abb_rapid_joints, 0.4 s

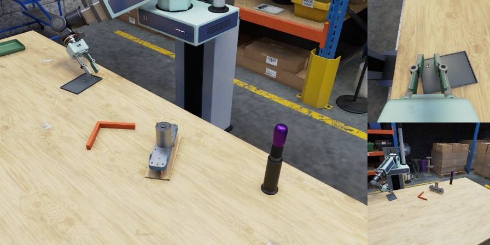R joints 33 70 25 25 41 -101 52, 445 -84 49, -2 78 -62, 100 3 1, 23. Torso joints 640. Base. Camera 1174 1113 753, -59 -56 -58, -68 73 0
MoveAbsJ [33.2,69.6,24.7,24.8,40.9,-101.5,51.6], vmax, fine, tool0;
g_MoveTo 23.5;
Set_torso [640.0];
Set_base [0.0,0.0,0.0];

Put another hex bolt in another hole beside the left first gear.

MoveAbsJ [37.9,64.9,17.4,17.4,47.9,-95.6,54.2], vmax, fine, tool0;
